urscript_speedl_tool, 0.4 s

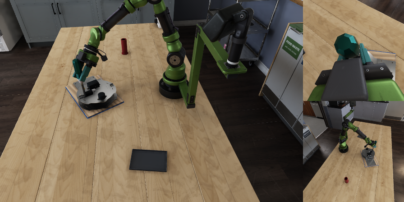R -343 582 846, -42 72 -55, -79 0 61, 38. Camera 765, 0 65 76, 100 0 0

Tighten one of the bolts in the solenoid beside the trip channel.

speedl(in_tool([0.004, 0.001, -0.006, 0.00, 0.00, 0.00]), a=5)
rq_move(179)
